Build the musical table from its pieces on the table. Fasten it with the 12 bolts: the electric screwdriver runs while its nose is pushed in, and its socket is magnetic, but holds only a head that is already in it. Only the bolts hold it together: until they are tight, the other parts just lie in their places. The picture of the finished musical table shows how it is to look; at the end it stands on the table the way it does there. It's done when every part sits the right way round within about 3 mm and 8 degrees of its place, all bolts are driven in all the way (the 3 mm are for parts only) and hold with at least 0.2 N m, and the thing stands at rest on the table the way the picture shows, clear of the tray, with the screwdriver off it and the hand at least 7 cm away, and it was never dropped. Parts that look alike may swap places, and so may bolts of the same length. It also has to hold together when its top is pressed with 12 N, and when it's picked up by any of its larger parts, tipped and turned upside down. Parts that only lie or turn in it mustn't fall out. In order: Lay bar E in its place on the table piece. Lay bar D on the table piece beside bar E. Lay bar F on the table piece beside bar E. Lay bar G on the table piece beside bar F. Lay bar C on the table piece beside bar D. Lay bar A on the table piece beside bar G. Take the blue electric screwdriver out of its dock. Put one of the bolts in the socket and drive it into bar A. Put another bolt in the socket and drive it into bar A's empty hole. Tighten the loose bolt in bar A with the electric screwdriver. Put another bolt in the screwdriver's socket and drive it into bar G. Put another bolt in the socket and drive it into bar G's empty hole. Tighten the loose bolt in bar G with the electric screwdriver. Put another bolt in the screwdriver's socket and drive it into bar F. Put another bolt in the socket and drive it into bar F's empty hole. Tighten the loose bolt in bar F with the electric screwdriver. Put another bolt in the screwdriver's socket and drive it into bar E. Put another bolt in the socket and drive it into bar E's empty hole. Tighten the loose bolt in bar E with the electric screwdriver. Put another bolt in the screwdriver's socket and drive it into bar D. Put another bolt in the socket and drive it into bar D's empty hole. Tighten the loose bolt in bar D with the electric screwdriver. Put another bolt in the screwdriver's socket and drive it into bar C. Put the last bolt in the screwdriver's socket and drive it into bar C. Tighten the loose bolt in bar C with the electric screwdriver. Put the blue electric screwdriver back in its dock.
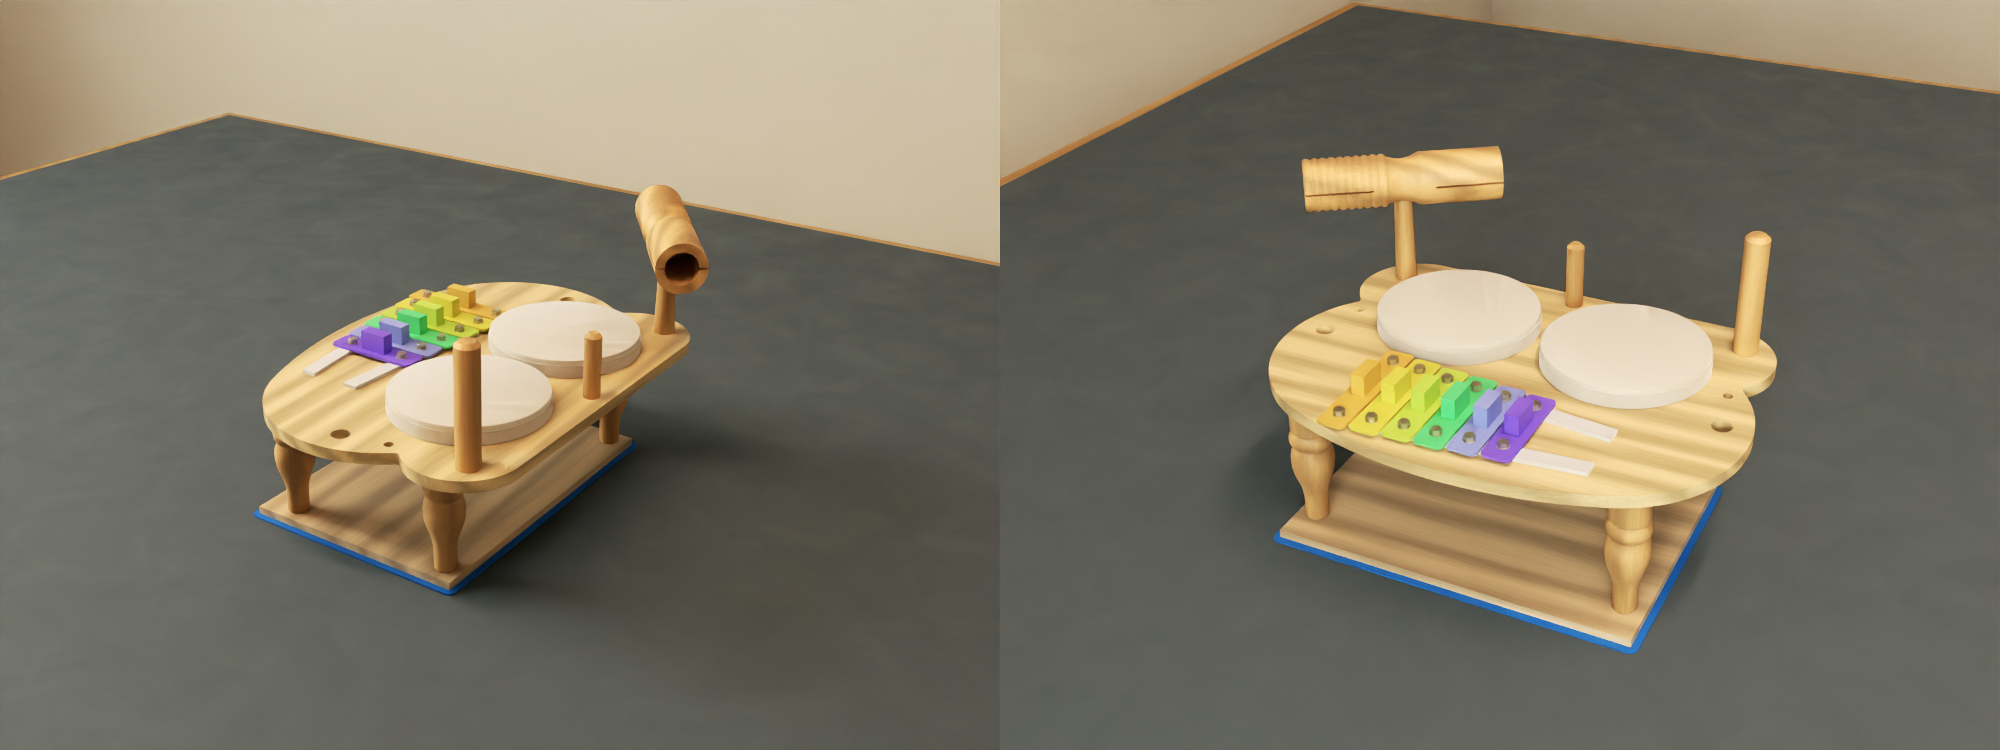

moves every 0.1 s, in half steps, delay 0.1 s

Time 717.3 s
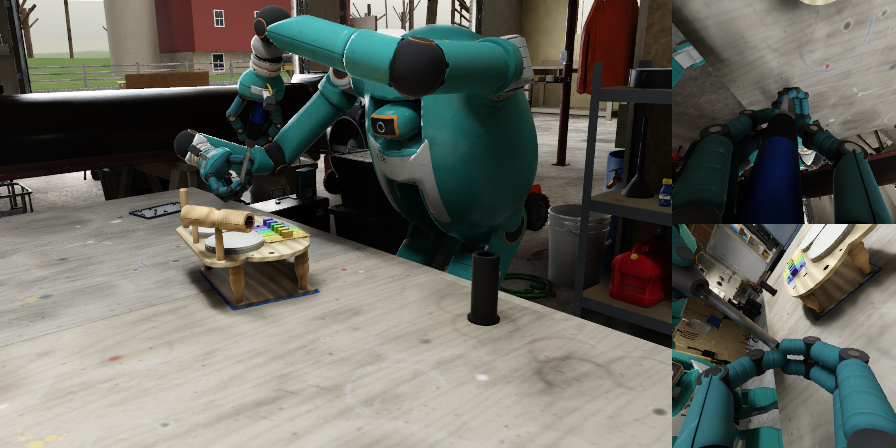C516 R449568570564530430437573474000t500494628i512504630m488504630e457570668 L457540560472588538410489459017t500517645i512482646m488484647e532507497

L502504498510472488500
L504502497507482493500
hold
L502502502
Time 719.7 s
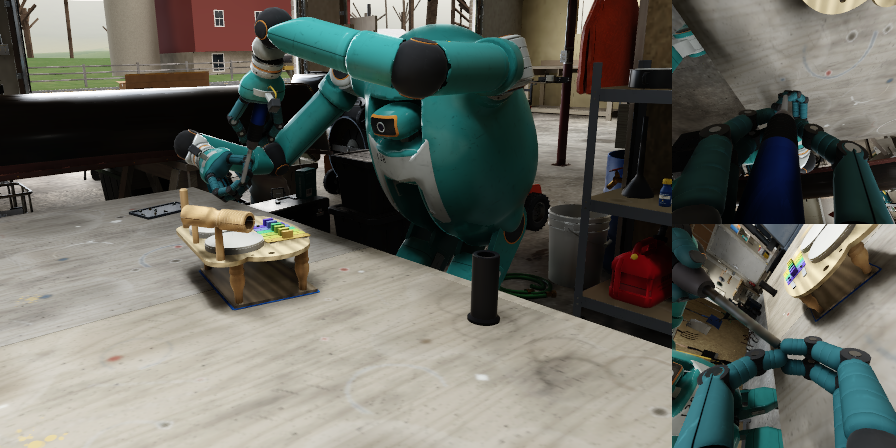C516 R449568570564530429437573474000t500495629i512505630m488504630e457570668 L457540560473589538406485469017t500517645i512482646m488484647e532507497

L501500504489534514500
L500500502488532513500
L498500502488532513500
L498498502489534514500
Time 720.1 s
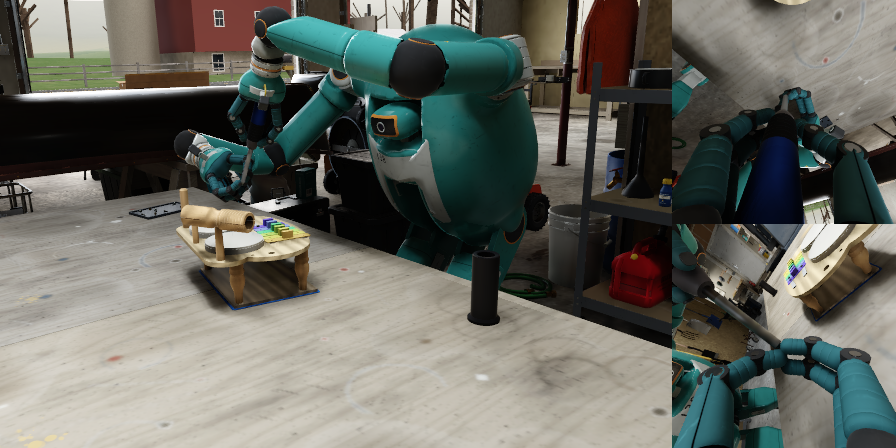C516 R449568570564530429437573474000t500495629i512505630m488504630e457570668 L457540560474589536404474495017t500517645i512482646m488484647e531507497

L500498502489534514500
L500500502488532513500
Rt500501499i500498499 L500500502488532513500
L500500502488534513500
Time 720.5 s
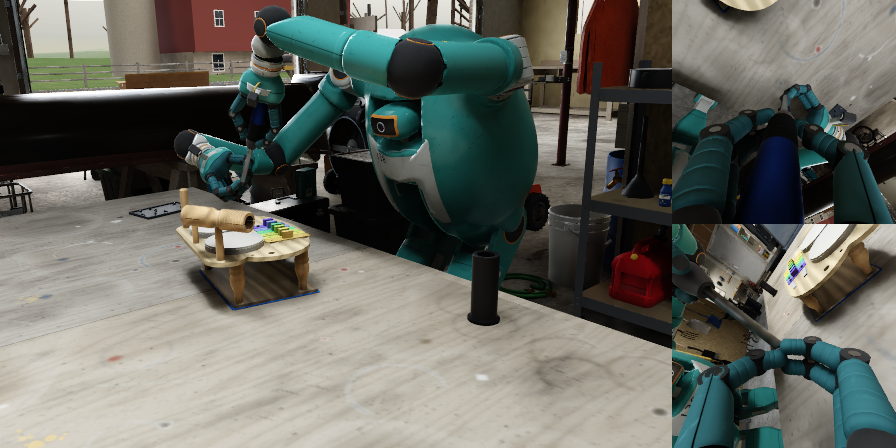C516 R449568570564530429437573474000t500495629i512504630m488504630e457570668 L457540560474590535408466518017t500517645i512482646m488484647e531507498

L500500502489534514500
L500500502489532514500
L500500502488532513500
L500498502488532513500
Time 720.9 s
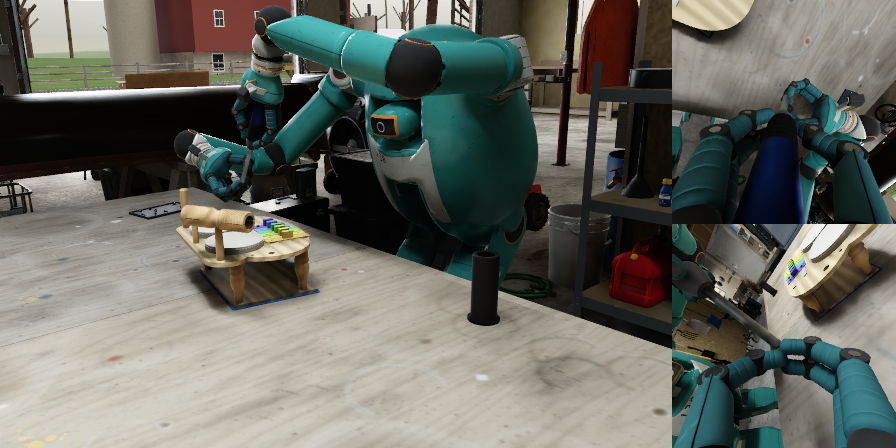C516 R449568570564530429437573474000t500495628i512504630m488504630e457570668 L457540561473590534419460544017t500517645i512482646m488484647e530507498

L500498500490530512500
L500500500495518507500
hold
hold
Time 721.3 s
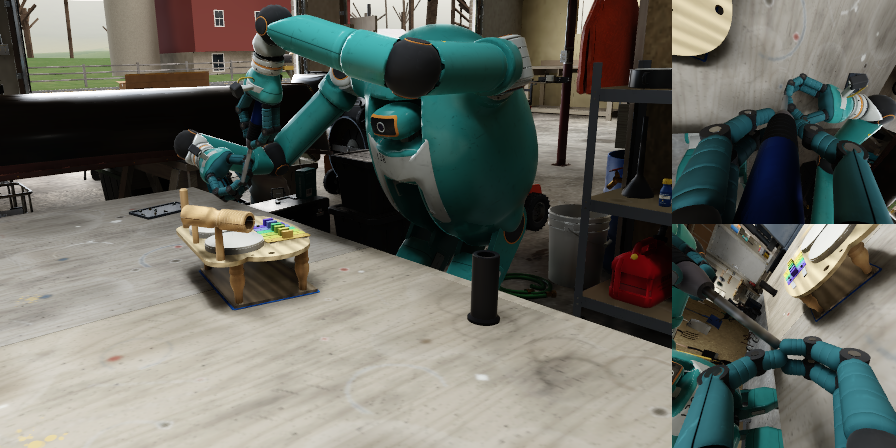C516 R449568570564530429437573474000t500495628i512504630m488504630e457570668 L457540561473591533431458559017t500517645i512482646m488484647e530507498

hold
Le496518503
hold
hold
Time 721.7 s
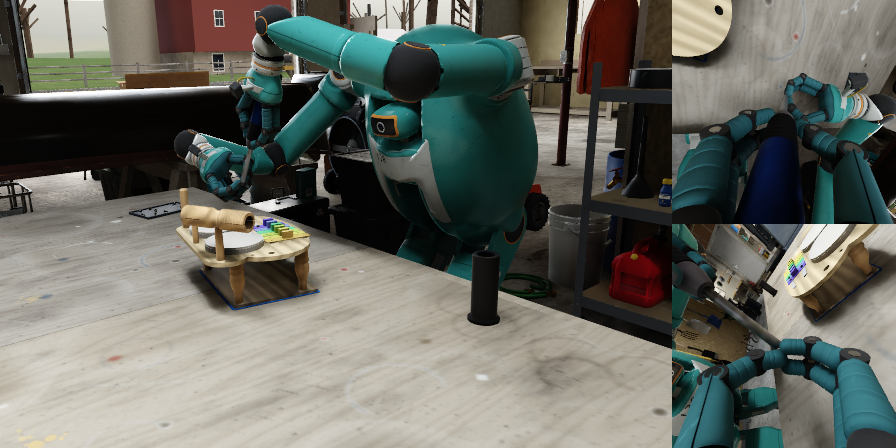C516 R449568570564530429437573474000t500495628i512504630m488504630e457570668 L457540561473591533431458559017t500517645i512482646m488484647e530510499

hold
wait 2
L500498500
L500496500
L502492500
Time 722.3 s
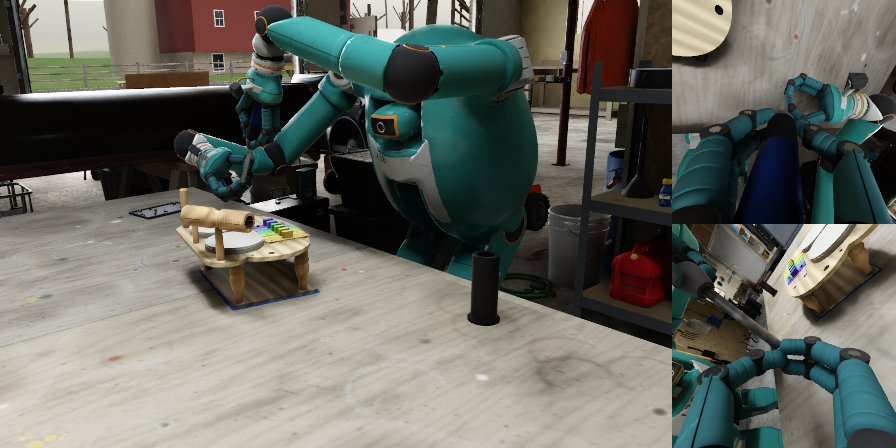C516 R449568570564530429437573474000t500494628i512504630m488504630e457570668 L457540561473591533431458559017t500517645i512482646m488484647e530510499

L504490497
L503486495
L505486493500500502500
L505488493
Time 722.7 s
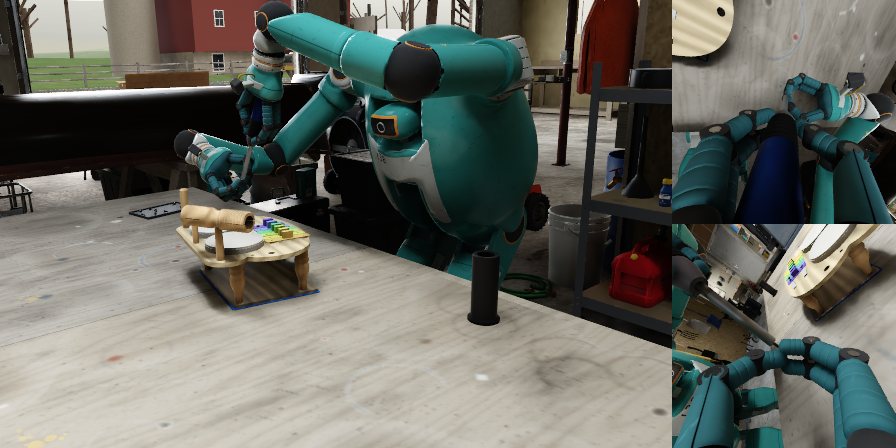C516 R449568570564530429437573474000t500495628i512503629m488504630e457570668 L458538560473590533431458559017t500517645i512482646m488484647e531508498

L505492495
hold
L500498500
hold
hold
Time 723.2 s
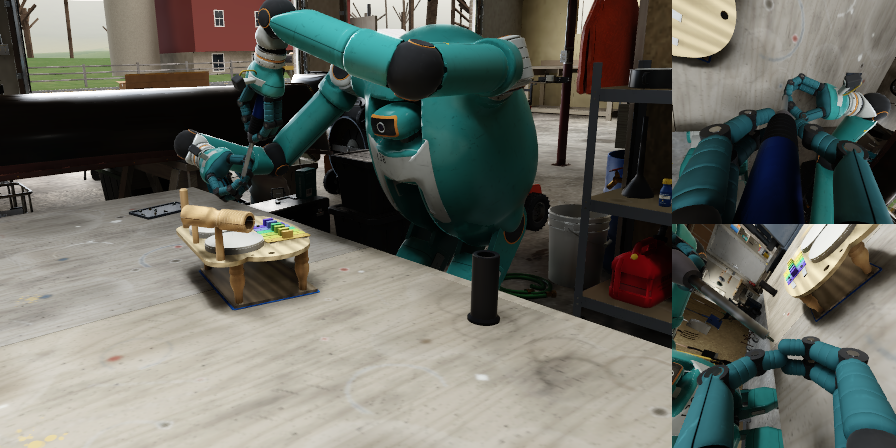C516 R449568570564530429437573474000t500495628i512503629m488504630e457570668 L458537559473590533431457559017t500517645i512482646m488484647e531508498

hold
hold
hold
hold
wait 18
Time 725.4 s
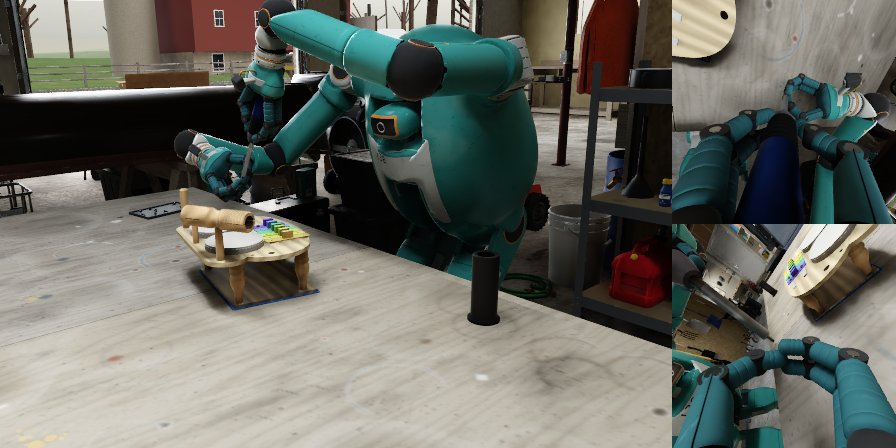C516 R449568570564530429437573474000t500495628i512503629m488504630e457570668 L458537559472590533431457559017t500517645i512482646m488484647e531508498

hold
hold
hold
hold
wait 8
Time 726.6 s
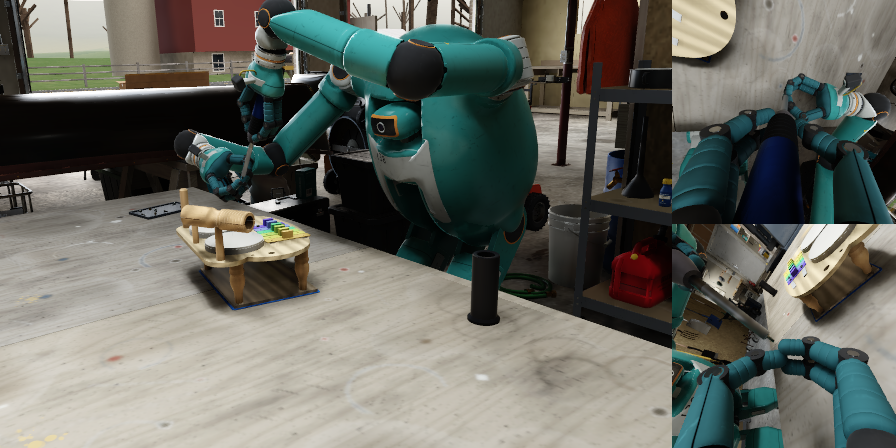C516 R449568570564530429437573474000t500495628i512503629m488504630e457570668 L458537559472590533431457559017t500517645i512482646m488484647e531508498

hold
hold
hold
hold
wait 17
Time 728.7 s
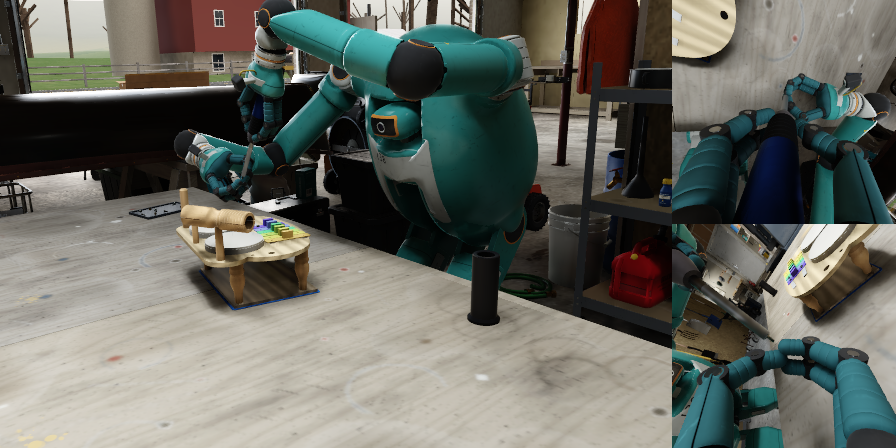C516 R449568570564530429437573474000t500495628i512503629m488504630e457570668 L458537559472590533431457559017t500517645i512482646m488484647e531508498

hold
hold
hold
hold
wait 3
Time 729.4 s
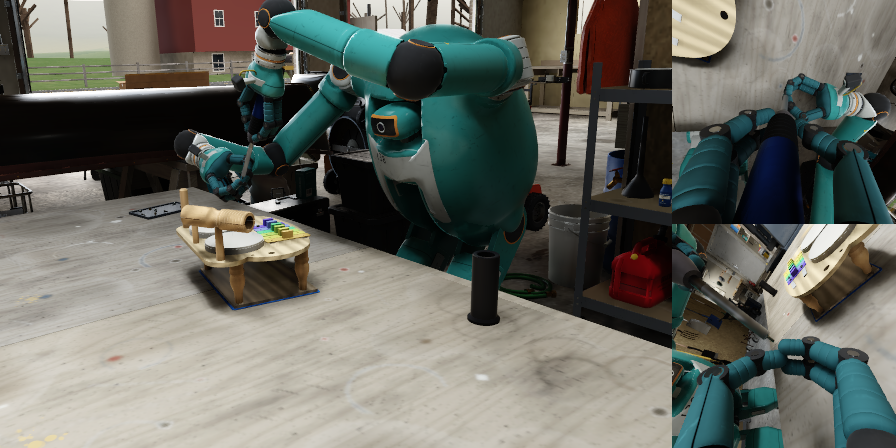C516 R449568570564530429437573474000t500495628i512503629m488504630e457570668 L458537559472590533431457559017t500517645i512482646m488484647e531508498

hold
L502496498
L503494493500498498500
L505494483499494494500
R498500502 L507494472496492493500
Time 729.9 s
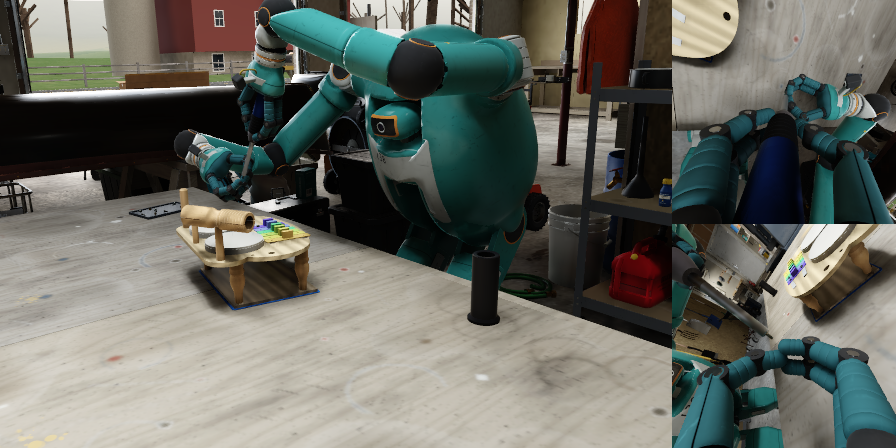C516 R449568570564530429437573474000t500495628i512503629m488504630e457570668 L459536557474591532428460557017t500517645i512482646m488484647e532507497

R488498513500500502500 L507496462496490489500
R476494525503500504500 L506498456495486487500
R463496540507500507500 L505500452493484487500
R452500554513498514500 L505500452493486487500
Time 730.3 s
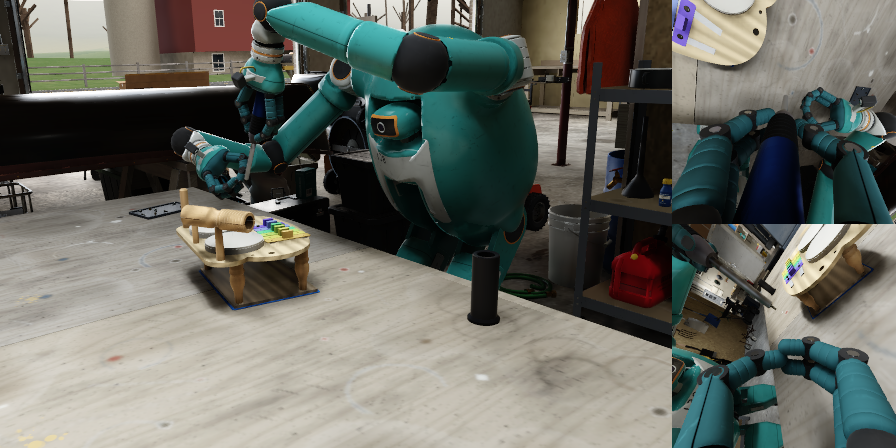C516 R443567577563535431434572477000t500495628i512503629m488504630e455567671 L460536547480594526420469551017t500517645i512482646m488484647e533505496

R441506565520498518500 L505500452493486487500
R436512568525500524500 L507500452493486487500
R432516570525500526500 L507498454493484487500
R432516570525500526500 L506498456493484487500
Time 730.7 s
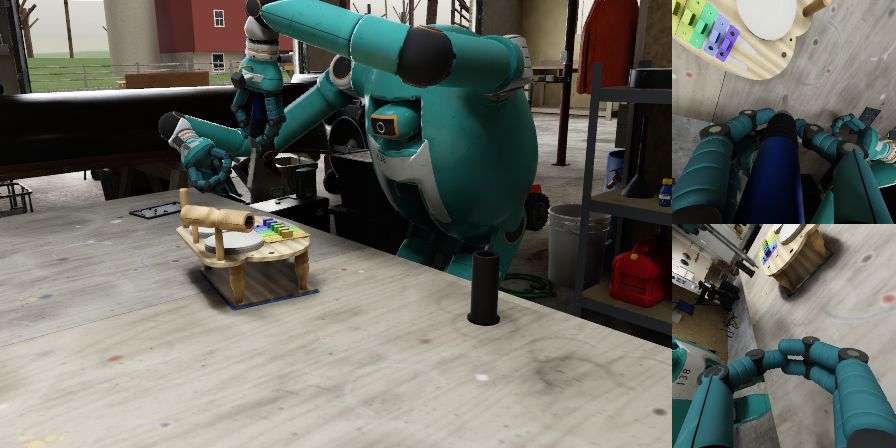C516 R429571593555557439423562488000t500495628i512503629m488504630e449556678 L462536536487597519412479542017t500517645i512482646m488484647e534502495

R434516570525498526500 L506500456491486487500
R439518571525498526500 L507502454491486487500
R439516571527498525500 L505502454492484489500
R436514570527500525500 L504502456492484489500
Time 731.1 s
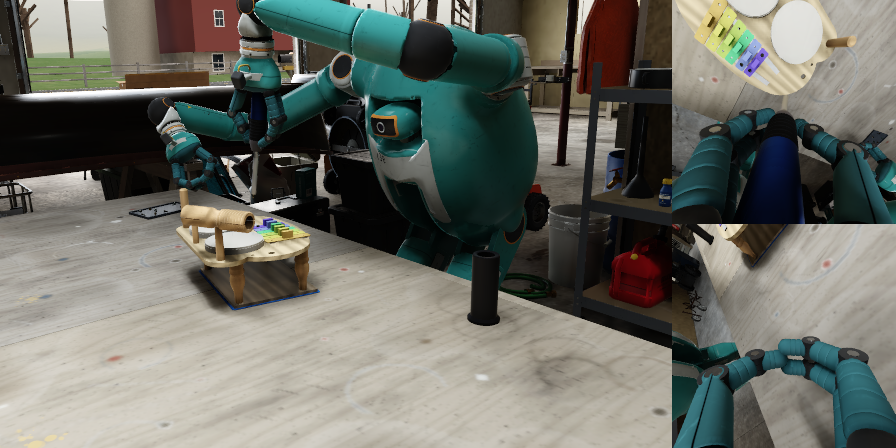C516 R416574607545575452413550497000t500495628i512503629m488504630e445546684 L463537527493599513407489534017t500517645i512482646m488484647e535500495

R436514570525500526500 L504502456492484489500
R438516569525498526500e492470512 L506502456492484489500
R438516567527498525500 L508502456490484490500e502484502
R438514567527498525500 L506504456490486490500e502476502
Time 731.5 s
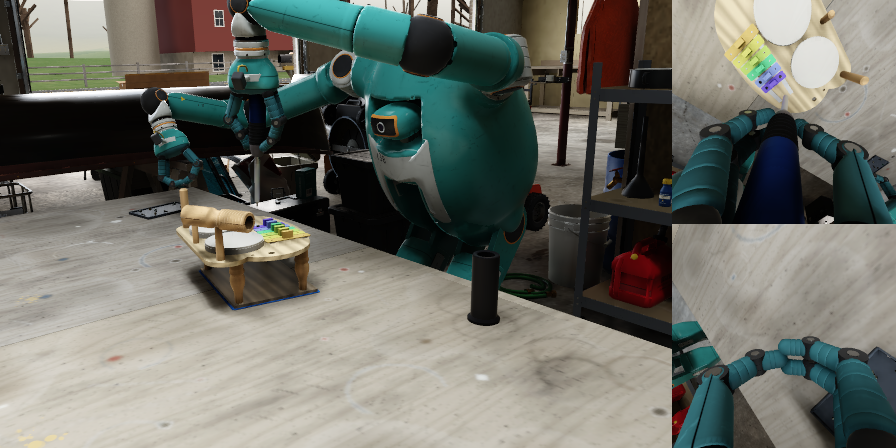C516 R400578625528592471405530505000t500495628i512503629m488504630e443538686 L464538516500600505402499521017t500517645i512482646m488484647e535498496

R438516569526498528500 L505508462492488491500
R440520569525500526500 L503514473493490493500
R438518567525500526500 L501512485495492497500
R438522565527498525500 L502518498498496498500
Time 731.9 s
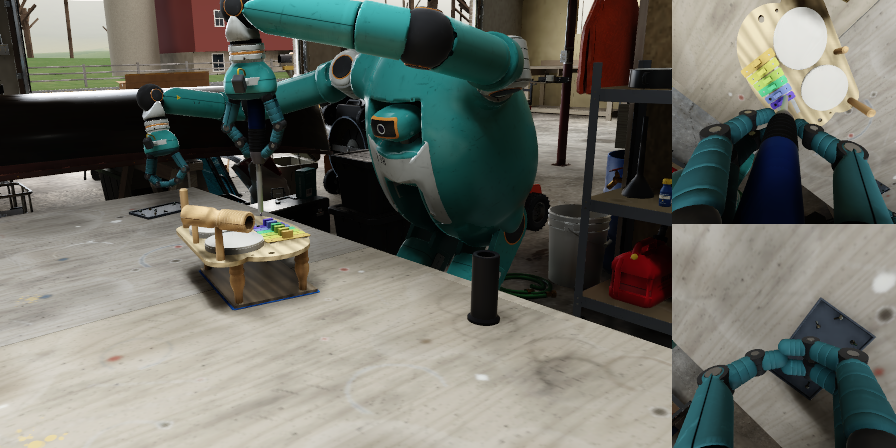C516 R388582638512598487401513508000t500495628i512503629m488504630e442533689 L465541511504600502401504515017t500517645i512482646m488484647e534496496

R448524555523498522500 L500516500
R463524542515500515500 L498510500
R480522524510500510500
R492514510 L500500500
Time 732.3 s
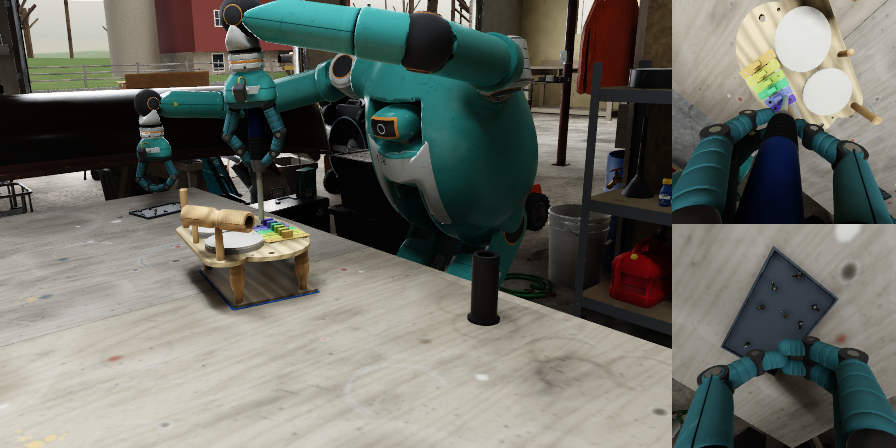C516 R379587648500600500400500508000t500495628i512503629m488504630e441532689 L465543511505600501401504514017t500517645i512482646m488484647e534498496

R498508502
R502504500
R502502500
hold
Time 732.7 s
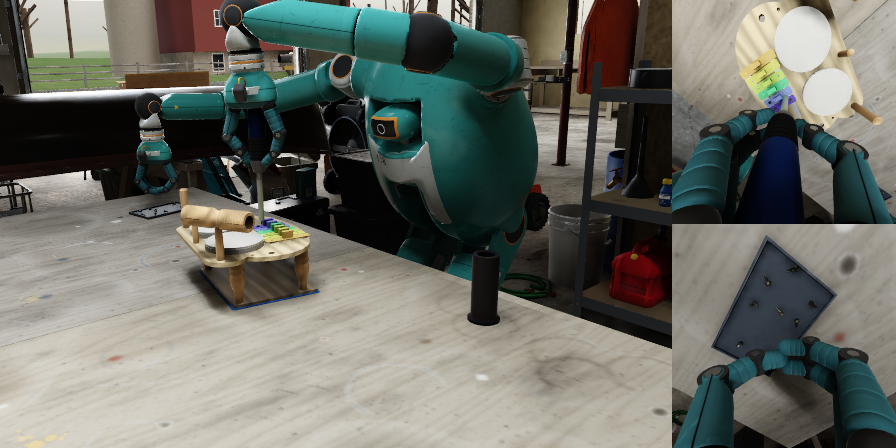C516 R379588649499600501400499508000t500495628i512503629m488504630e442532690 L465544511504600501401504514017t500517645i512482646m488484647e534498495

hold
hold
hold
hold
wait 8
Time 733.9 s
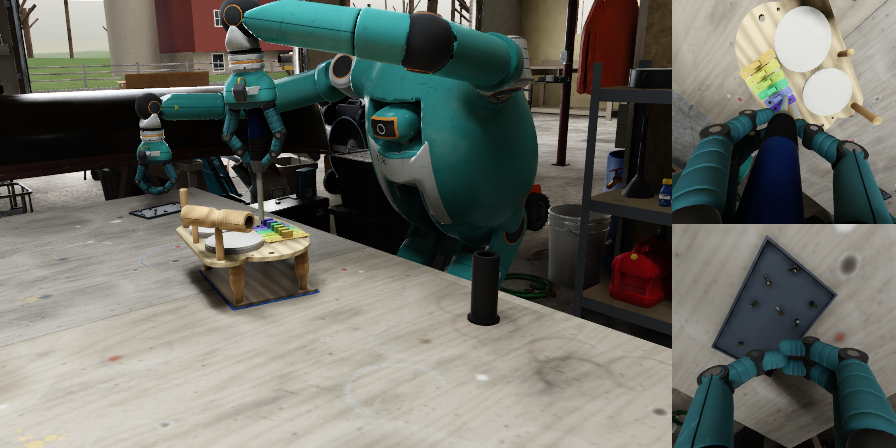C516 R379588649499600500400499508000t500495628i512503629m488504630e442532690 L465543511504600501401504514017t500517645i512482646m488484647e534498495

hold
hold
hold
hold
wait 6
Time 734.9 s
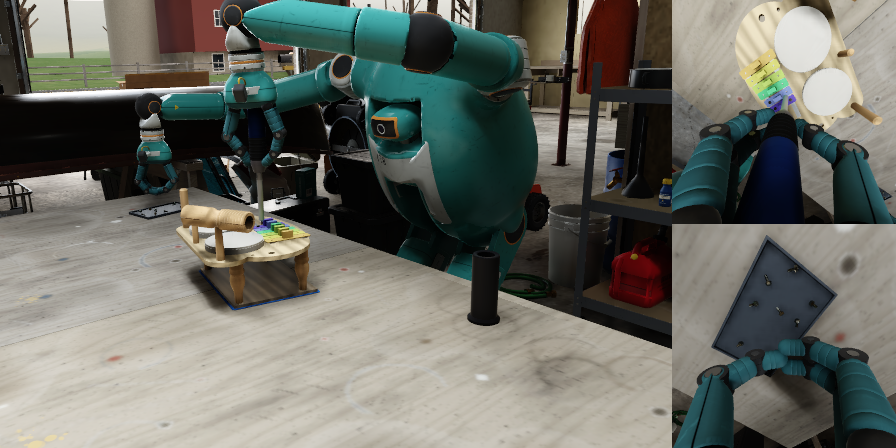C516 R379588649499600500400499508000t500495628i512503629m488504630e442532690 L465544511504600501401504514017t500517645i512482646m488484647e534498495

hold
hold
hold
hold
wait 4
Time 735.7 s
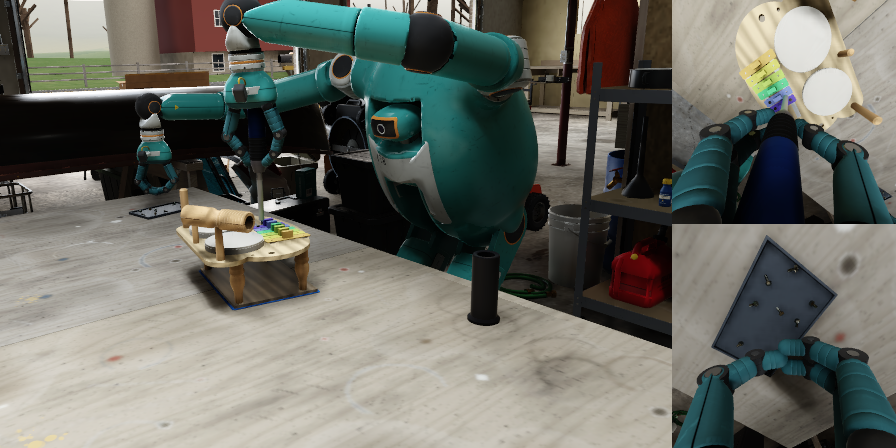C516 R379588649499600500400499508000t500495628i512503629m488504630e442532690 L465544511504600501401504514017t500517645i512482646m488484647e534498495

hold
hold
hold
hold
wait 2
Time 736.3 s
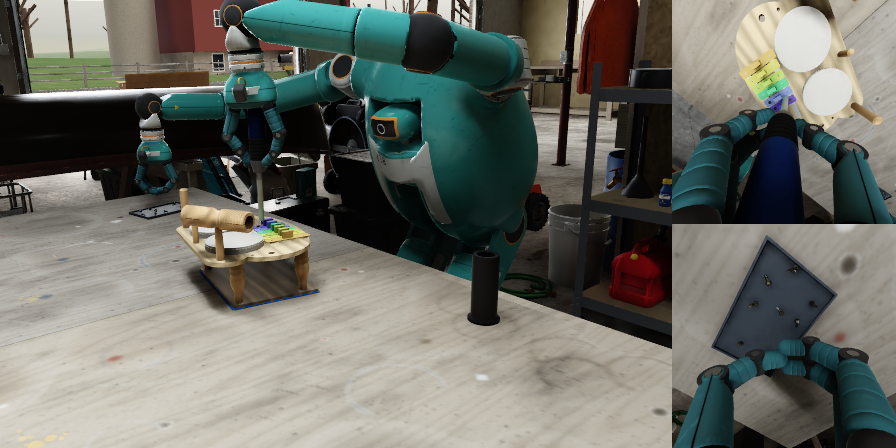C516 R379588649499600500400499508000t500495628i512503629m488504630e442532690 L465544511504600501401504514017t500517645i512482646m488484647e534498495

hold
hold
hold
hold
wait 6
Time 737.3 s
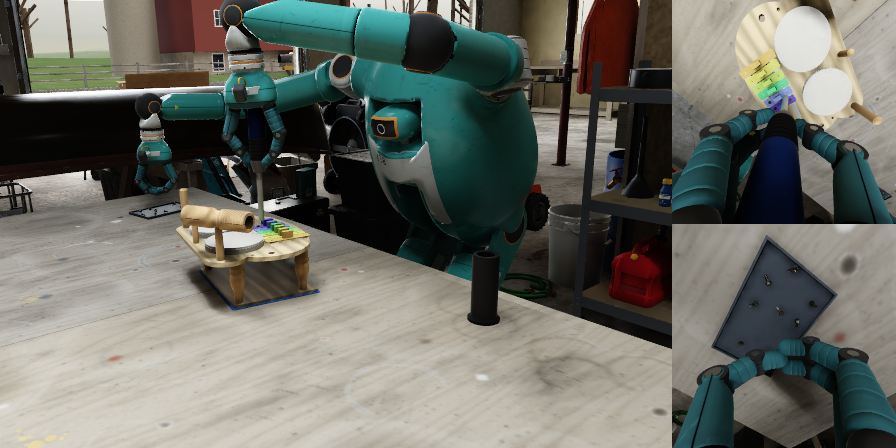C516 R379588649499600500400499508000t500495628i512503629m488504630e442532690 L465544511504600501401504514017t500517645i512482646m488484647e534498495

hold
Lm500518493
hold
hold
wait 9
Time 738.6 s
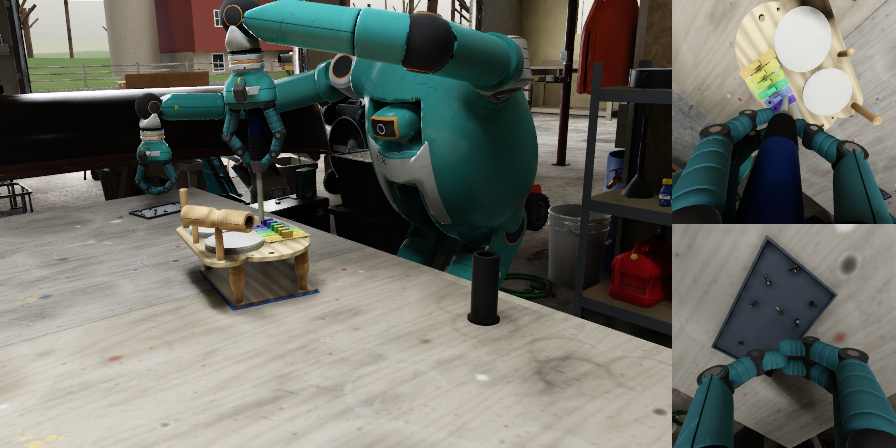C516 R379588649499600500400499508000t500495628i512503629m488504630e442532690 L465544511504600501401504514017t500517645i512482646m488484647e534498495

L499500496
L498502490
L498502490
L499502496
L500500498
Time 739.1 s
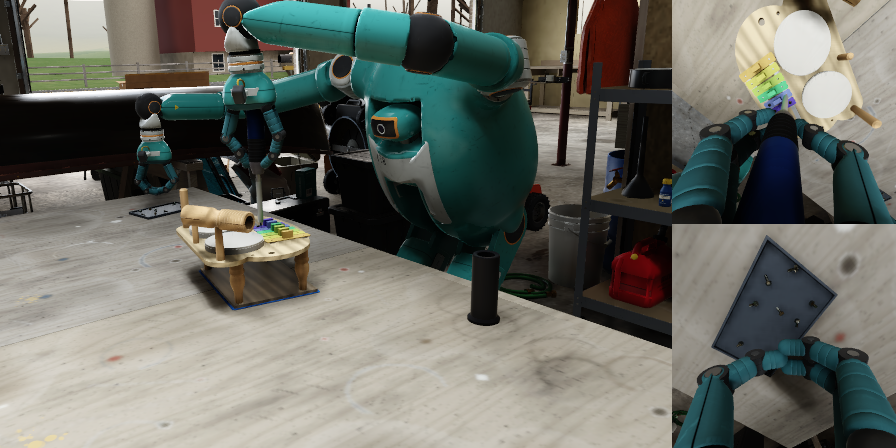C516 R379588648499600500400499508000t500495628i512503629m488504630e442532690 L465544509504600501401504514017t500517645i512482646m488484647e535498495

L500500498
L500500500
L502502502
L502502502
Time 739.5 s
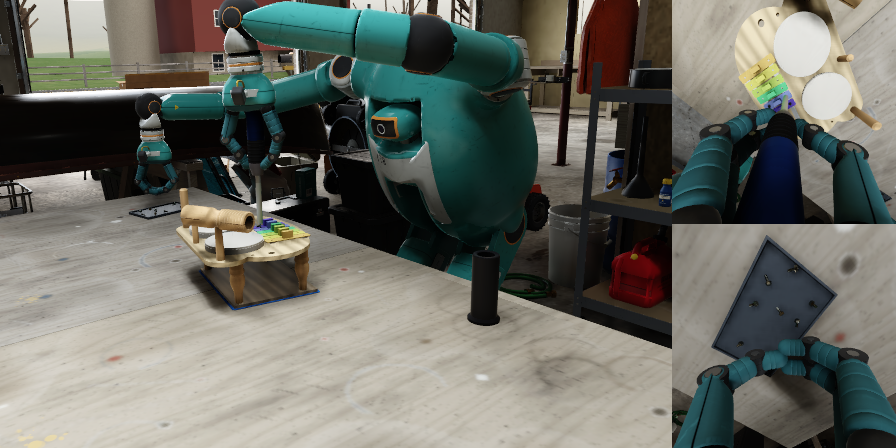C516 R379588649499600500400499508000t500495628i512503629m488504630e442532690 L465545509504600501401504514017t500517645i512482646m488484647e535498495

L500502502
L498502502
L498502502
L498502500
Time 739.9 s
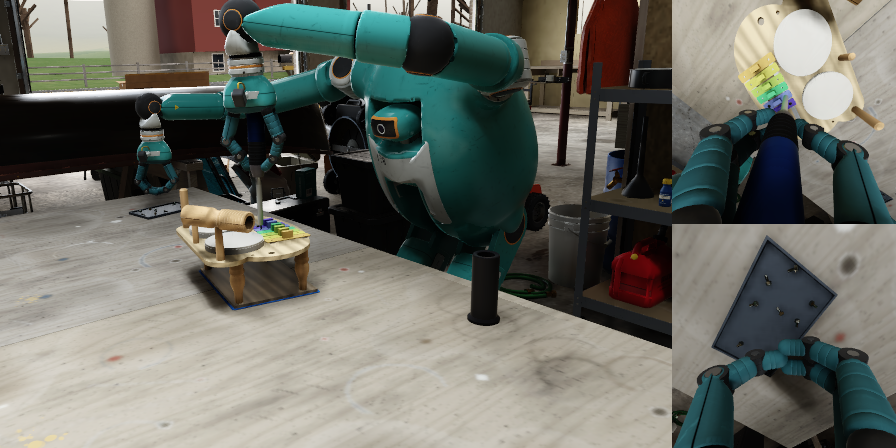C516 R379588649499600500400499508000t500495628i512503629m488504630e442532690 L465545509504600501401504514017t500517645i512482646m488484647e535499495

L498502498
L499500496
L501500496
L504502497
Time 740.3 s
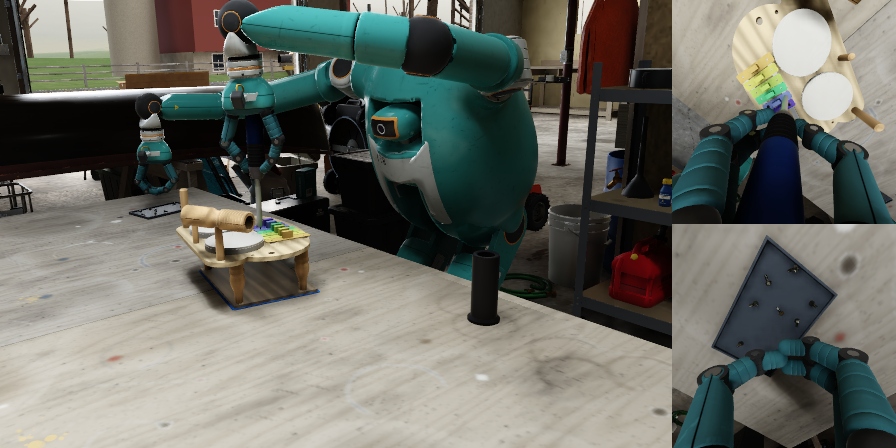C516 R379588649499600500400499508000t500495628i512503629m488504630e442532690 L464546509505600501401504514017t500517645i512482646m488484647e534499495

L504502501
L503502504
L501504504
hold
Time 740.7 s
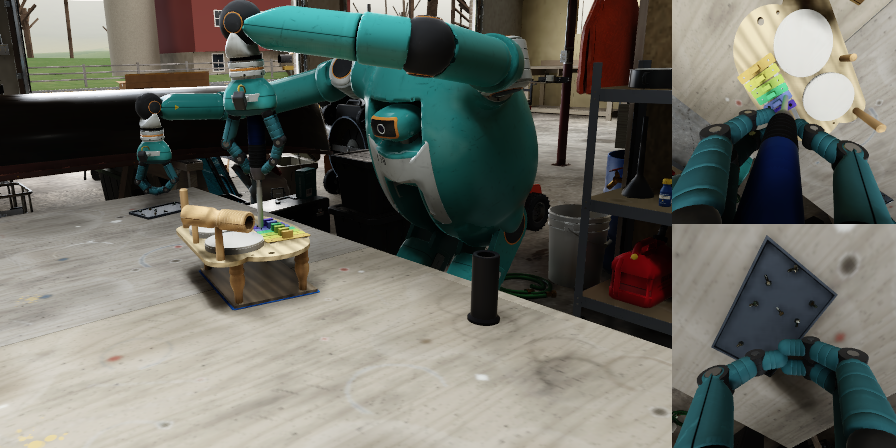C516 R379588649499600500400499508000t500495628i512503629m488504630e442532690 L465546509504600501401504514017t500517645i512482646m488485647e535499495

L499502504
hold
L498502502
L498500500
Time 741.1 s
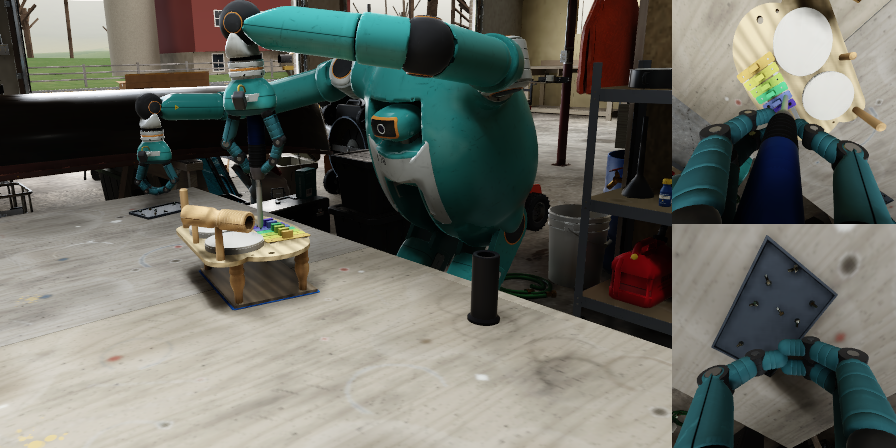C516 R379588649499600500400499508000t500495628i512503629m488504630e442532690 L465546510504600501401504514017t500517645i512482646m488485647e535499495

L498500498
hold
L499500496
L502502498
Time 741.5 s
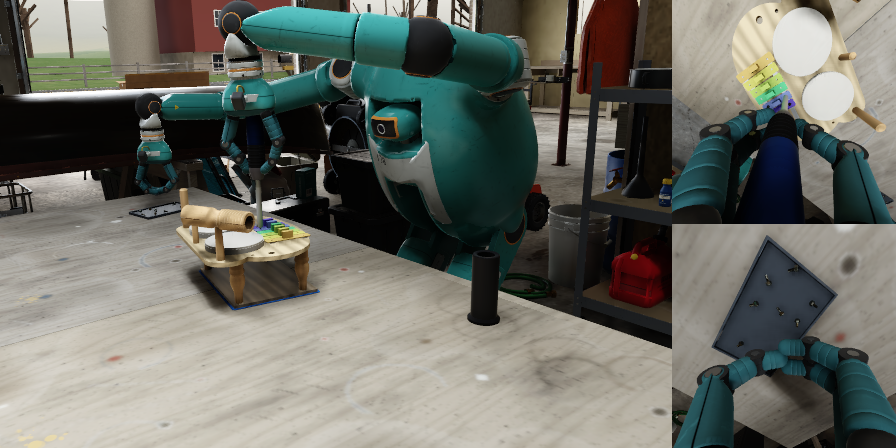C516 R379588649499600500400499508000t500495628i512503629m488504630e442532690 L464546510505600501401504514017t500517645i512482646m488485647e534499495

L504500499
hold
L502502502
L501502504
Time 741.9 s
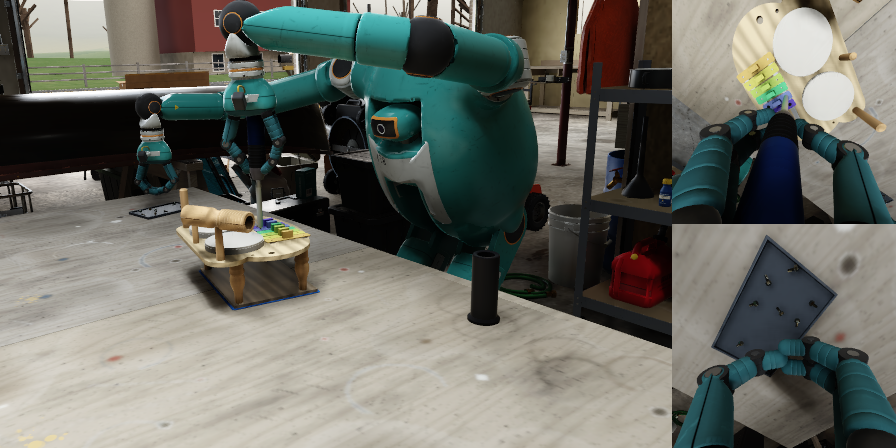C516 R379588649499600500400499508000t500495628i512503629m488504630e442532690 L465546509504600501401504514017t500518645i512482646m488485647e535499495

L497502505
L496500501
L496500499
L497502496
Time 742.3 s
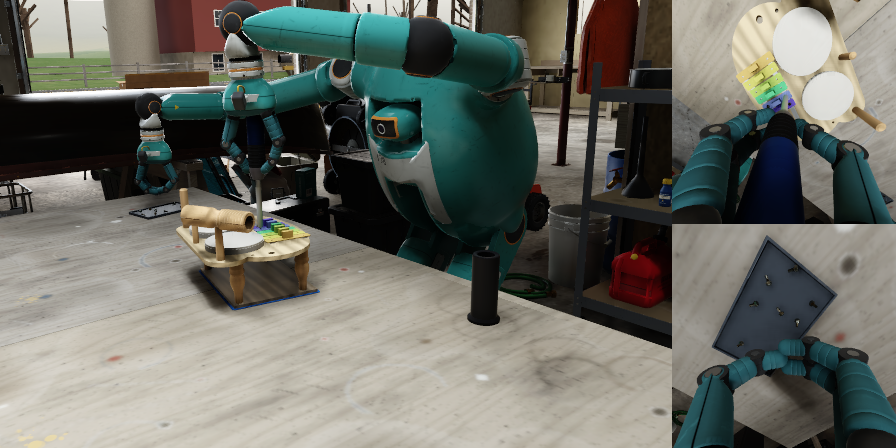C516 R379588649499600500400499508000t500495628i512503629m488504630e442532690 L464546510505600501401504514017t500517645i512482646m488485647e534499496

L501500496
hold
L502502500
L500502502500500500500
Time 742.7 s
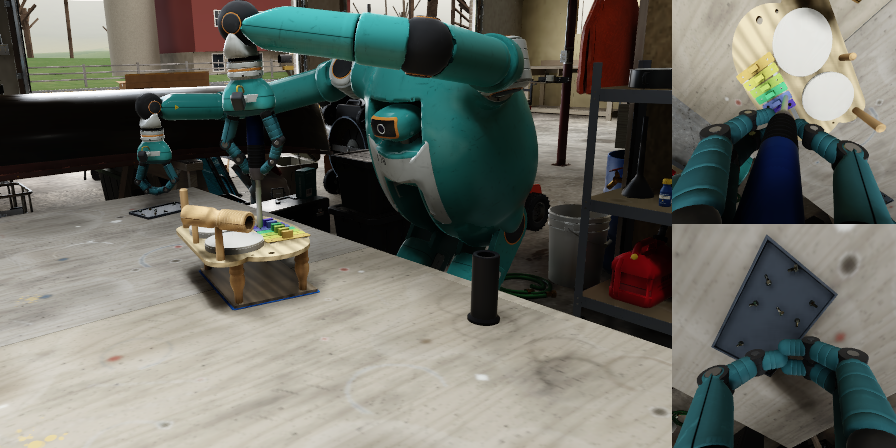C516 R379588649499600500400499508000t500495628i512503629m488504630e442532690 L464546509505600501401504514017t500517645i512482646m488485647e534499495

hold
hold
hold
Le498514502
hold
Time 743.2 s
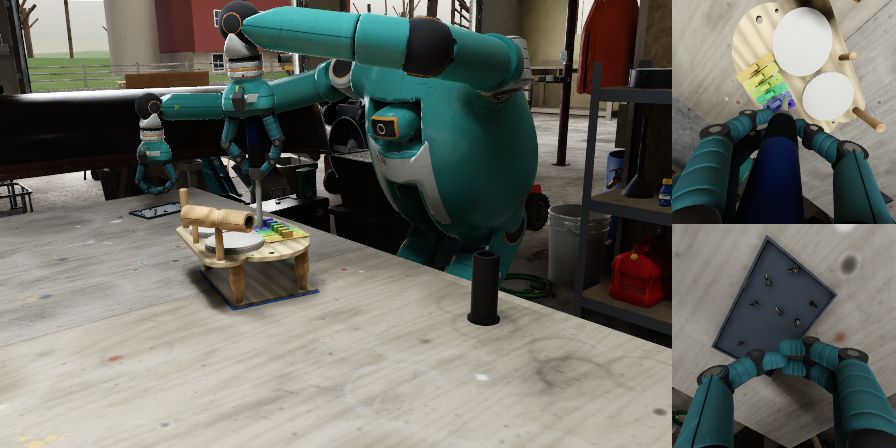C516 R379588649499600500400499508000t500495628i512503629m488504630e442532689 L464546510505600501401504514017t500517645i512482646m488485647e534501495

hold
hold
L500500500
hold
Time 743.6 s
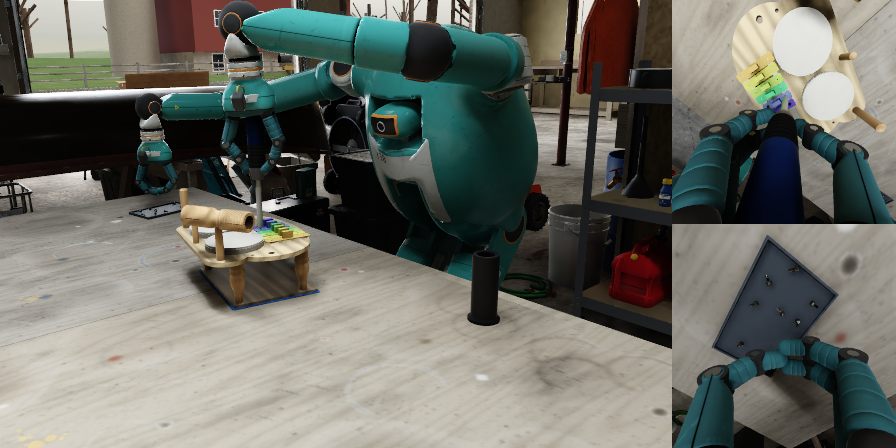C516 R379588649499600500400499508000t500495628i512503629m488504630e442532689 L464546509505600501401504514017t500517645i512482646m488485647e534501496

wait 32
Lm500518492
hold
hold
hold
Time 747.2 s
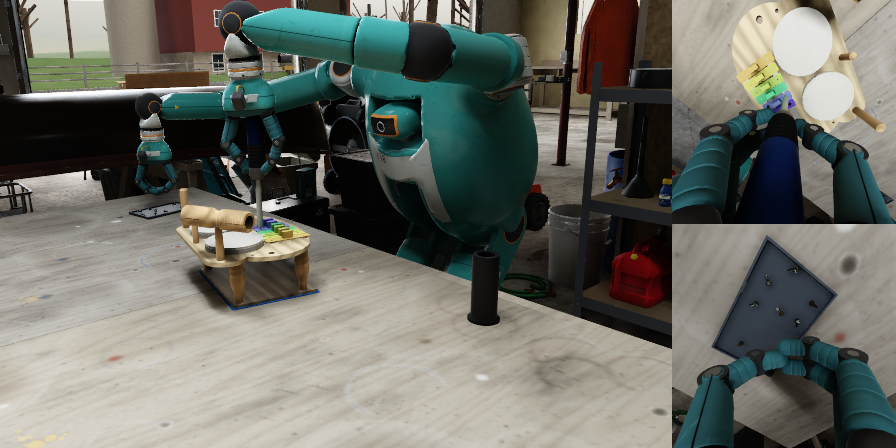C516 R379588649499600500400499508000t500495628i512503629m488504630e442532689 L464546509505600501401504514017t500517645i512482646m488485647e534501496

hold
hold
hold
hold
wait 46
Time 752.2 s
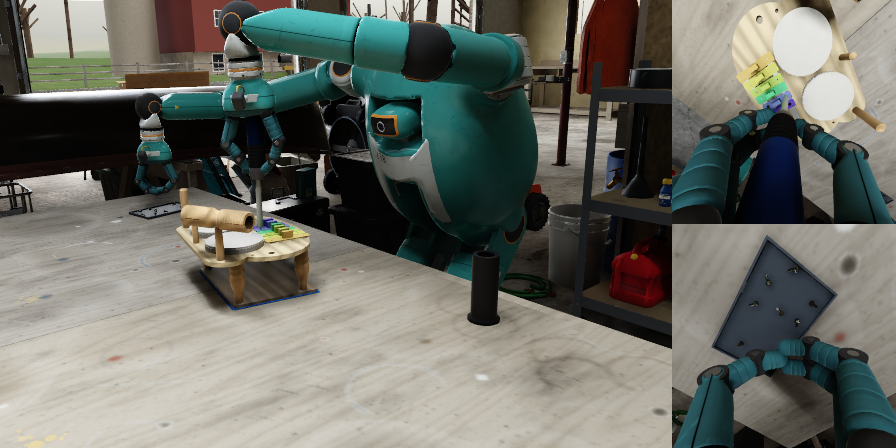C516 R379588649499600500400499508000t500495628i512503629m488504630e442532689 L464546509505600501401504514017t500517645i512482646m488485647e534501496

R500500500500504500500 L500502500
R500498500500510500500 L500504500
R502494500500520500500 L500508498
R502492500500536500500e500506498 L502512498
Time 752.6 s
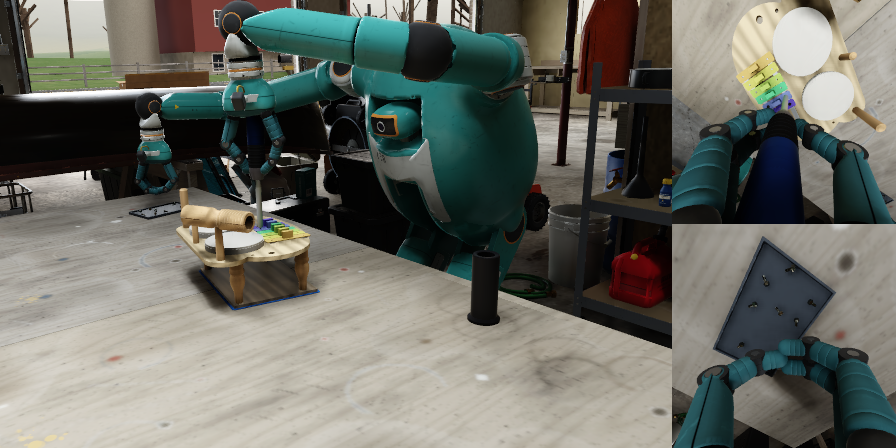C516 R379587649499600501402499520000t500495628i512503629m488504630e442532689 L464547509505600501401504515017t500517645i512482646m488485647e534501496

R500492498500548500500 L502512498
R499496494500554500500
R498496492500556500500 L500510500
R498500488500556500500 L500508500
